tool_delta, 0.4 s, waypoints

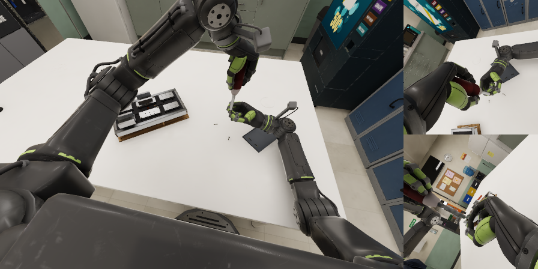R 93 411 367, -91 -19 -38, -39 0 92, 0, tips 19 41 106, 20 53 107, 7 45 63, -10 43 56, -22 42 51. L 104 283 375, -4 100 1, -80 -3 -60, 27, tips 16 -22 124, 23 -64 125, 6 -64 125, -10 -43 57, -22 -42 51. Base. Head 12 56. Camera 557, 0 83 56, 100 0 0

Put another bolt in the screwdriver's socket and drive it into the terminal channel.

R506503497500499501500t500504498i501496497m500500500r500500500l500500500 L500500499500500500485t501487497i500507498m499508497r500500499l501501501 B500500500
